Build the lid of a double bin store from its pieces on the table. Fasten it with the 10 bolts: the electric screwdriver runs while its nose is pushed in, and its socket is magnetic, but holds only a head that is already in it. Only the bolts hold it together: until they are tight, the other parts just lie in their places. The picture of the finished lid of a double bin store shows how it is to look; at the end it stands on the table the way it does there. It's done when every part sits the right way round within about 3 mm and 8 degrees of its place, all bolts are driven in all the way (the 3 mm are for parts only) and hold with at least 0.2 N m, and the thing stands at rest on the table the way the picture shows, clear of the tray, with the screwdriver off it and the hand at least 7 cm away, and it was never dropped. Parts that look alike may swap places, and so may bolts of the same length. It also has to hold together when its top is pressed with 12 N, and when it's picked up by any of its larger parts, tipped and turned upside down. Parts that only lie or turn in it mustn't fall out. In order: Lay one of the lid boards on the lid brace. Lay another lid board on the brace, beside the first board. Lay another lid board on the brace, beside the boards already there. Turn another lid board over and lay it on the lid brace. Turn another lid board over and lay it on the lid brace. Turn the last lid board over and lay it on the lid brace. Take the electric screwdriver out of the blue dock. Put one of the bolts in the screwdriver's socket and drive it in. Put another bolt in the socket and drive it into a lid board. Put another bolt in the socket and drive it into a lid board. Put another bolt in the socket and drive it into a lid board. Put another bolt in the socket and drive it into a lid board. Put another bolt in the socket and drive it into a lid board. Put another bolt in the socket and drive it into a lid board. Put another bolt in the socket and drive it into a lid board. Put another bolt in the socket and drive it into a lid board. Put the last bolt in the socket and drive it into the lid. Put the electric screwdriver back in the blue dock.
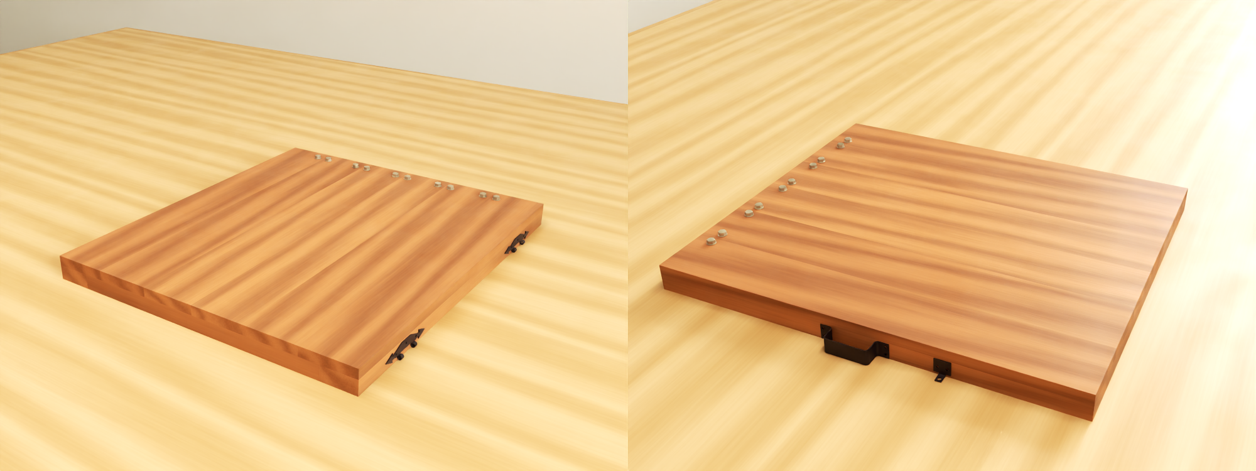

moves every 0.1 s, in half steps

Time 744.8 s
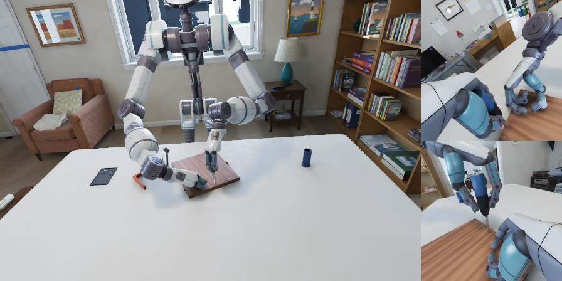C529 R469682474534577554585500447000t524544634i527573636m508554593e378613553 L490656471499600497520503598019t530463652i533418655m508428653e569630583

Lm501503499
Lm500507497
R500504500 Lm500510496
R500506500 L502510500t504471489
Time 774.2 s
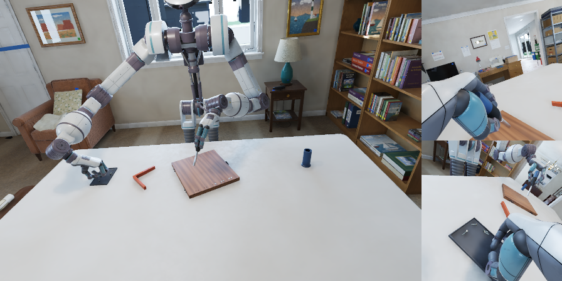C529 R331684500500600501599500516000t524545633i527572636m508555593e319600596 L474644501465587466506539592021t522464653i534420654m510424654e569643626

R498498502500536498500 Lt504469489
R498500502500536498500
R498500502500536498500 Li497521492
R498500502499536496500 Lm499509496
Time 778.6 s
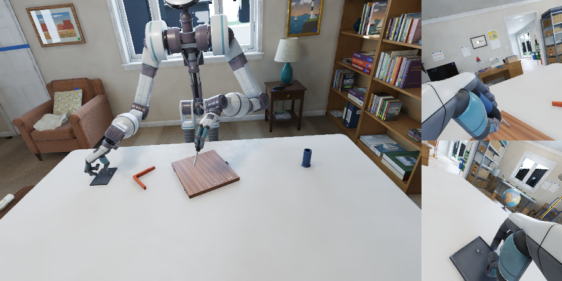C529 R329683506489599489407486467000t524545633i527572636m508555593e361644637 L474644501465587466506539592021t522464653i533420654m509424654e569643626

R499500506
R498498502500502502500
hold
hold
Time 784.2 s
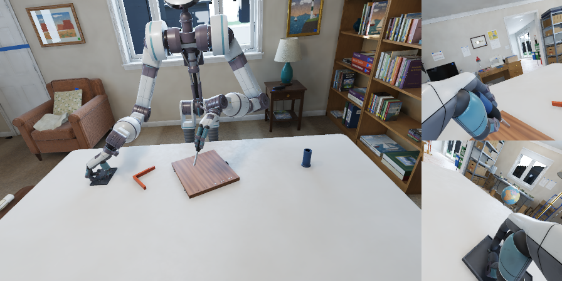C529 R331688500489599490406487470000t524545633i527573636m508555593e365646630 L474644501465587466506539592021t522464653i533421654m509424654e569643626

hold
R498498500
hold
R500500500t500499501
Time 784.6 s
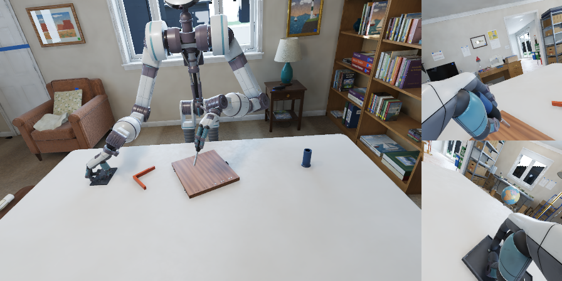C529 R330688500489599490406487470000t524545633i527573636m508555593e364645630 L474644501465587466506539592021t522464653i533421654m509424654e569643626

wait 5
R500504500
R500506500t500502501i500497500
Rt500504501i500495500
R498506500i500495500
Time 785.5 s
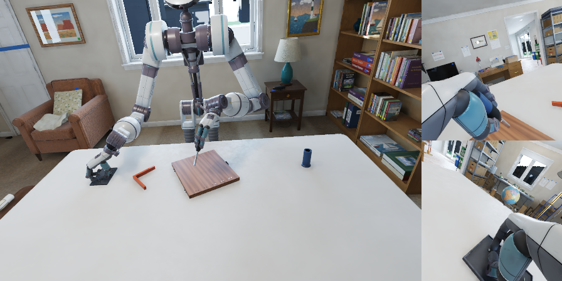C529 R331688500489599489406487470000t524547633i527570636m508555593e364645630 L474644501465587466506539592021t522464653i533421654m509424654e569643626

Rt500503501i501495500
Rt500503501
Rt500499500i500498499
Rt501502499i501496498m500500498
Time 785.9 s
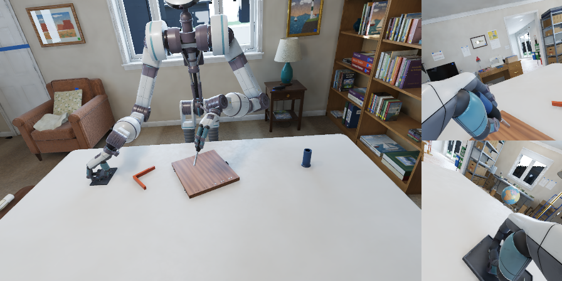C529 R331688500489599489406487470000t524550633i528566636m508555593e364645630 L474644501465587466506539592021t522464653i533421654m509424654e569643626

Rt501504498i501494497m500499496
R498502500
R498496500m500500496
R498488500t500502499i500498499m500500496
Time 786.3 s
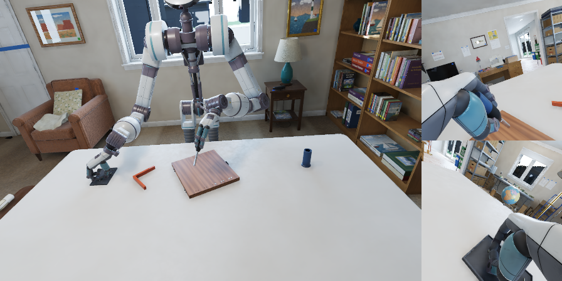C529 R331688501489599490406487470000t524550633i528565636m509554589e364645630 L474644501465587466506539592021t522464653i533421654m509424654e569643626

R500480498m500500496
R500480500m500500497
R500488502
hold
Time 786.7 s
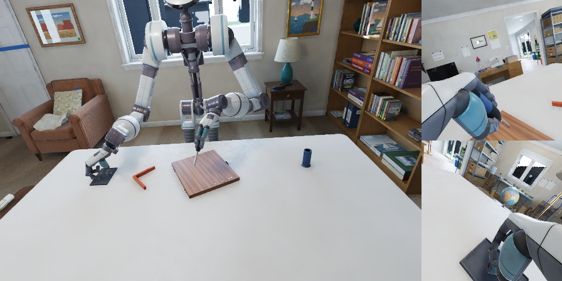C529 R330684501489599489406486470000t524550633i528565636m509554584e364645630 L474644501465587466506539592021t522464653i533421654m509424654e569643626

hold
hold
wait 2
R504498499
R508496498
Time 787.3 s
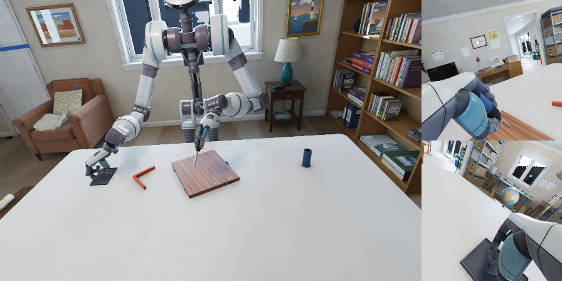C529 R331684500489599490406486470000t524550633i528565636m509554584e364645630 L474644501465587466506539592021t522464653i533421654m509424654e569643626

R518490496498494498500
R530486496495488497500
R544484495491484496500
R554484497488478492500
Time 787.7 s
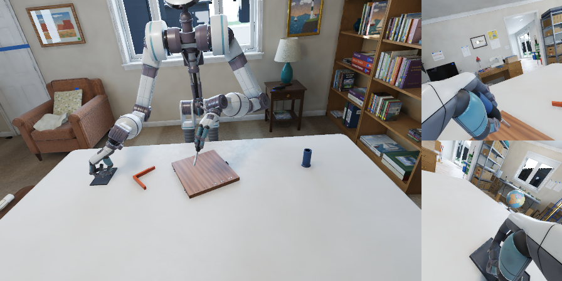C529 R339681499493598484409487462000t524550633i528565636m509554584e364646633 L474644501465587466506539592021t522464653i533421654m509424654e569643626

R562484495486474491500
R566484492486470491500
R570490491485468489500e485494536
R570494491485470487500
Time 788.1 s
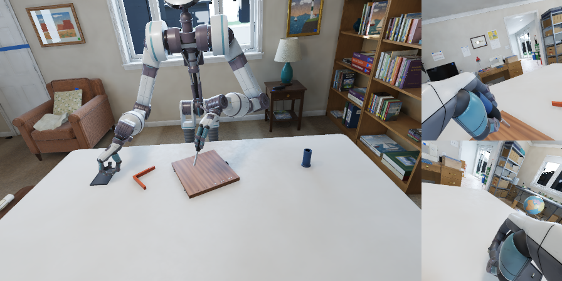C529 R354678497505596474418489444000t524550633i528565636m509554584e363645640 L474644501465587466506539592021t522464653i533421654m509424654e569643626

R570496491486470484500
R569492489486468484500
R569496489486468484500e471484518
R569498489488468484500
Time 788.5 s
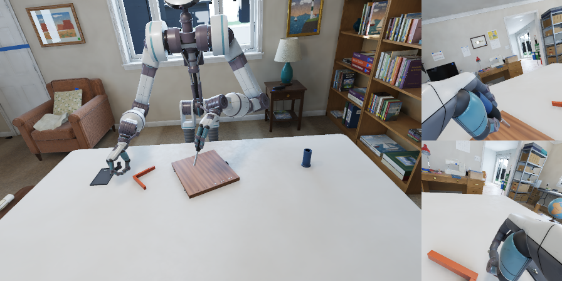C529 R370677494521592468432490427000t524550633i528565636m509554584e359643645 L474644501465587466506539592021t522464653i533421654m509424654e569643626

R567498490490468484500
R567496490490470482500
R569496489490470482500
R569496489492468481500
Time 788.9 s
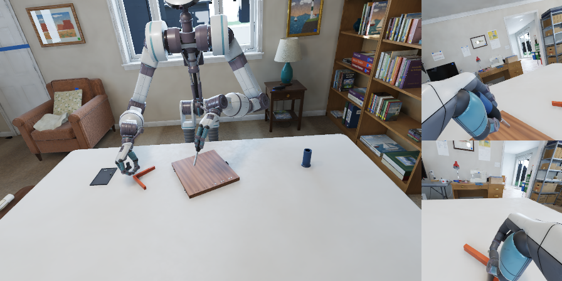C529 R386676492539587469449492414000t524550633i528565636m509554584e353640645 L474644501465587466506539592021t522464653i533421654m509424654e569643626

R569498489494468481500t501503499
R569500487494468481500e448468466
R568500486496468480500
R567498486496468480500i501497499
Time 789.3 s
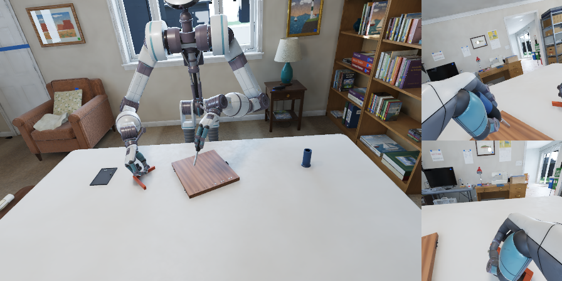C529 R402675490556580478470494405000t524550633i528565636m509554584e344634638 L474644501465587466506539592021t522464653i533421654m509424654e569643626

R567500488497468478500
R567500490500470480500
R567498488500470480500t501504498
R571500487500468480500
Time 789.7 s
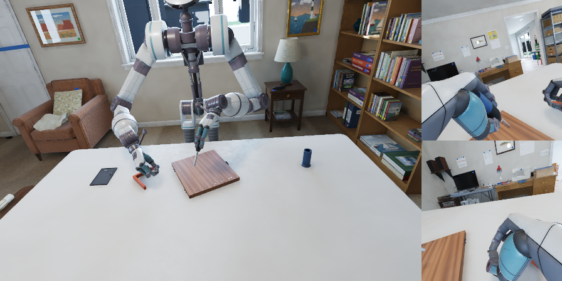C529 R418675488570571491492496400000t524550633i528565636m509554584e335628625 L474644501465587466506539592021t522464653i533421654m509424654e568643626

R568502486502468481500
R569502487502470481500
R569500487504470481500
R573502489506468480500
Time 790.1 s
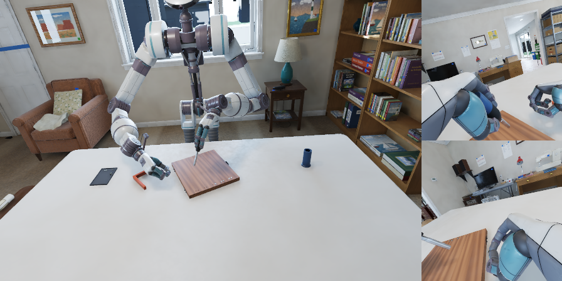C529 R434675487579560510514498401000t524550633i528565636m509554584e337626610 L474644501465587466506539592021t522464653i533421654m509424654e568643626

R573500487506468482500
R576500490506470482500
R574500493505472485500
R571500497505472487500
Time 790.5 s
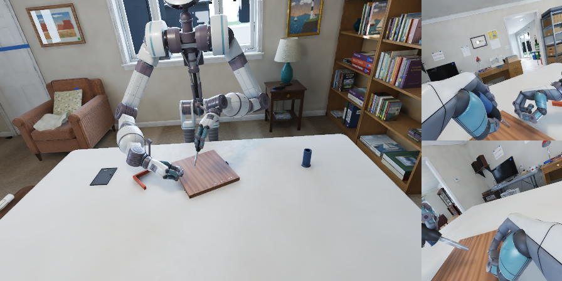C529 R450675486581549531536499407000t524550633i528564636m509554584e351632598 L474644501465587466506539592021t522464653i533421654m509424654e569643626

R561498499506478489500
R549500502506484491500
R535502503505488495500
R521500502502494498500
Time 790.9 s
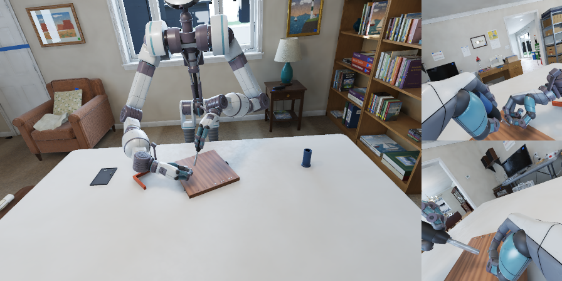C529 R460675487580543542547500412000t524550633i528564636m509554584e361634590 L474644501465587466506539592021t522464653i533421654m509424654e569643626

R509500502
hold
R500498500
hold
hold
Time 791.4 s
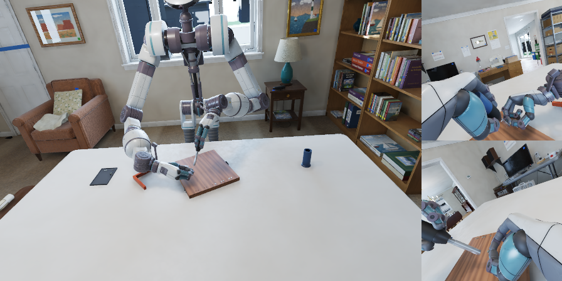C529 R461675487580543542547500412000t524550633i528564636m509554584e362634590 L474644501465587466506539592021t522464653i533421654m509424654e569643626

hold
Ri500498499
hold
hold
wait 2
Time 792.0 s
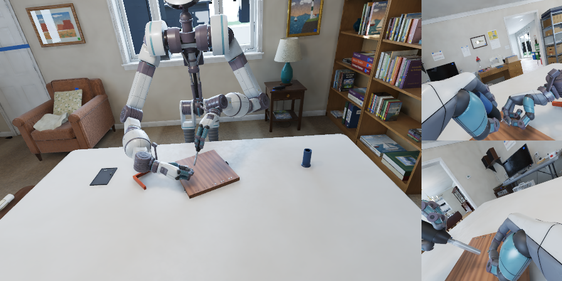C529 R461675487580543542547500412000t524550633i528565636m509554584e362634590 L474644501465587466506539592021t522464653i533421654m509424654e569643626

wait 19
R502500502
R506500507502500500500
R508498510506502499500
R509498512506502499500
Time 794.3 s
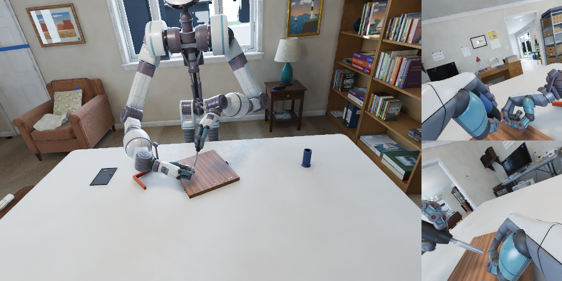C529 R462674488580541542546502411000t524550633i528565636m509554584e362634590 L474644501465587466506539592021t522464653i533421654m509424654e569643626

R509496514504502499500
R508494510
R505494505
hold
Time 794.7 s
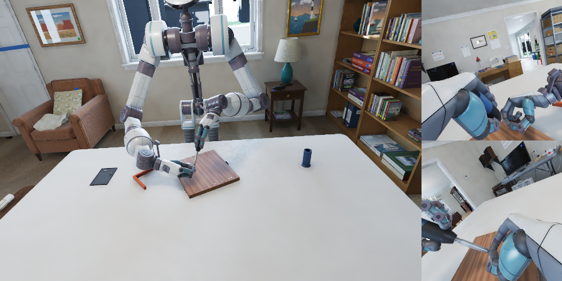C529 R464673490581541542545503411000t524550633i528565636m509554584e361635592 L474644501465587466506539592021t522464653i533421654m509424654e569643626

R500498500
hold
R500498500
R502496502
R503494503
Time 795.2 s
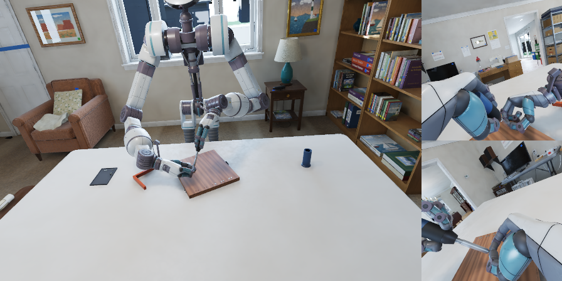C529 R464673490581541542545503411000t524550633i528565636m509554584e361634592 L474644501465587466506539592021t522464653i533421654m509424654e569643626

R501494504
R500494502
R502496502t501504498
R502494502
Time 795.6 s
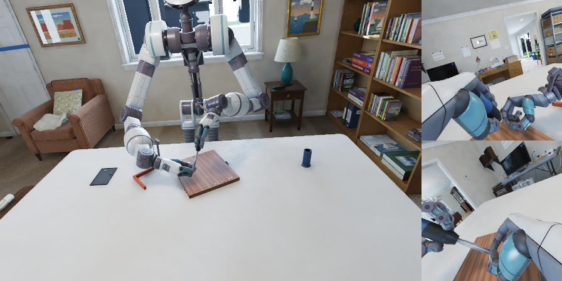C529 R464672491581541542545503411000t523551633i528565636m509554584e360634592 L474644501465587466506539592021t522464653i533421654m509424654e569643626

R505490505
R505486505
Rt503504498
R502496502t503505497i500496498m500500499
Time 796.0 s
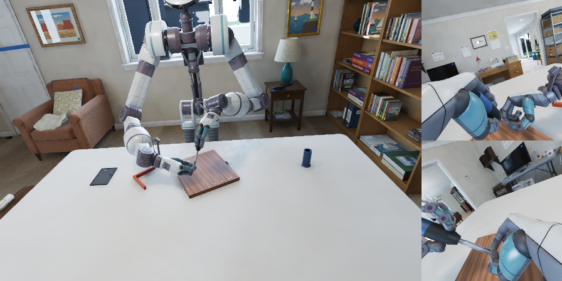C529 R464671491581541542545503411000t524551633i528566636m509554584e360634593 L474643501465587466506539592021t522464653i533420654m509424654e569643626

R500506498t502504498i500497499
R499510496
R499508496
R498506498m500500501
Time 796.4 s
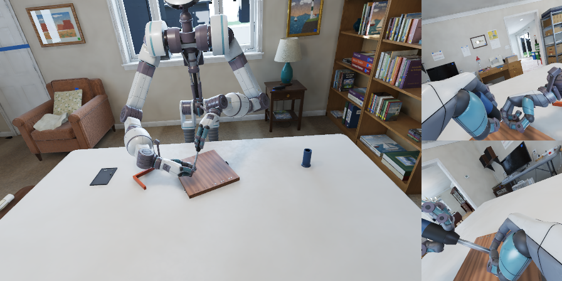C529 R464672491581541543545503411000t524551633i528565636m509554583e361635592 L474644501465587466506539592021t522464653i533420654m509424654e569643626

R498504498
hold
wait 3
Rt501503498
Rt500501500i500499500
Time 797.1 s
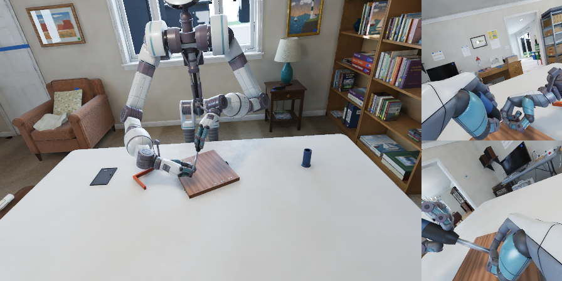C529 R464672490581541542545503411000t524551633i528565636m509554584e361635592 L474644501465587466506539592021t522464653i533420654m509424654e569643626

Rt500499500i500501500
hold
Rt500499500i500501500 Lt505469489m500508497
Rt500499500i500502500
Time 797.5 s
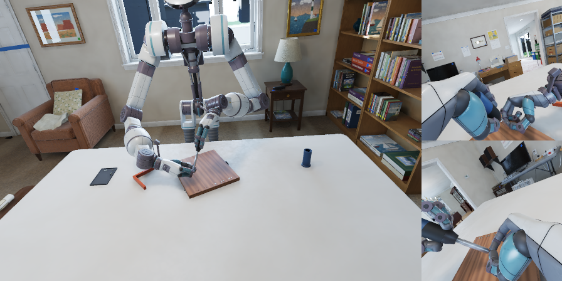C529 R464673490581541542545503411000t524550633i528566636m509554584e361635592 L474644501465587466506539592021t522464653i533420654m509424654e569643626

Rt500496500i499504500
Rt500495500i499504500
hold
Rt500499500i500502500m500500503
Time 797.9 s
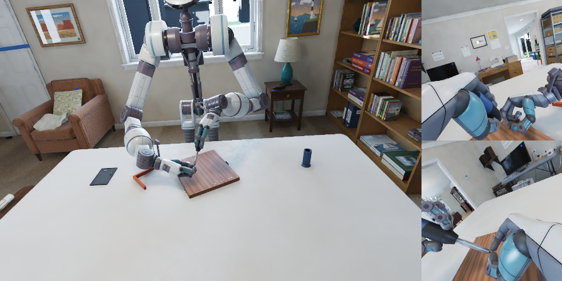C529 R464673490581541542545503411000t524545633i527571637m509554584e361635592 L474644501465587466506539592021t522464653i533420654m509424654e569643626

Ri500501499m500499504
Rm500499505
R500502500m500499504
R498506498m500500503
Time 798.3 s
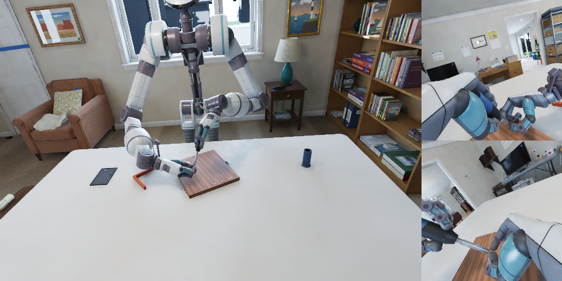C529 R464673490581541542545503411000t524545633i527571636m509553590e361635592 L474644501465587466506539592021t522464653i533420654m509424654e569643626

R495510497m500501502
R491510494m500501502
R486506491m500501502
R481502490
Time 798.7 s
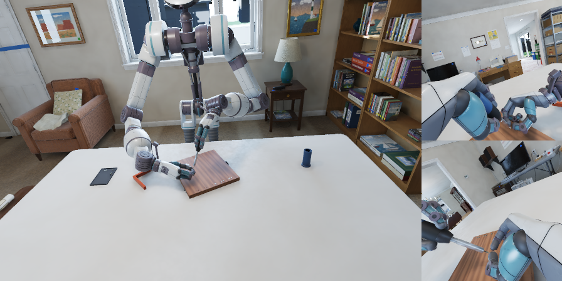C529 R461675489581541542545503411000t524545633i527571636m509554593e362635592 L474644501465587466506539592021t522464653i533420654m509424654e569643626

R481498490
R488498492
hold
hold
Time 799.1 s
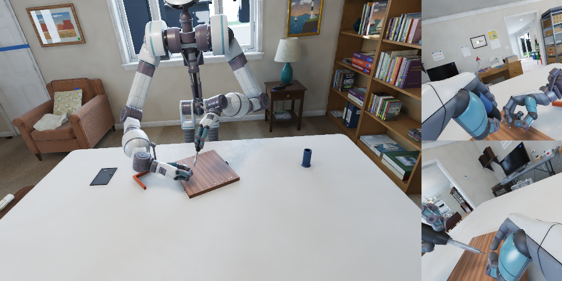C529 R459674487581541542545503411000t524545633i527571636m509554593e361634591 L474644501465587466506539592021t522464653i533420654m509424654e569643626

hold
hold
hold
hold
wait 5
